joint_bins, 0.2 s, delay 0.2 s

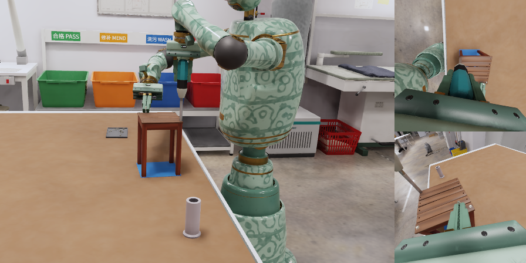R joints 77 28 -88 103 -109 31 -18, 468 90 214, 15 86 -50, 99 -17 1, 2. L joints 101 53 -69 128 -124 135 106, 359 211 351, 0 -1 -100, 98 -19 0, 34. Torso joints 324. Base. Camera 620 1620 588, -21 -94 -28, -98 21 5

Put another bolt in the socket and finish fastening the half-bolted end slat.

128 128 128 128 129 128 127 0 138 121 125 119 131 131 111 0 128 128 128 128
